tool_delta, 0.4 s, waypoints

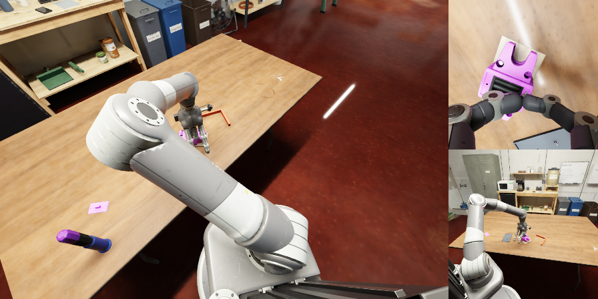R -147 683 563, -1 100 4, 36 5 -93, 0, tips 0 -13 158, 30 121 161, 0 9 160, -30 117 163. Base. Camera 768, 0 82 57, 100 0 0

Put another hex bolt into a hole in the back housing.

R516503508513490499500t500501500i500500500m500499500r500500500
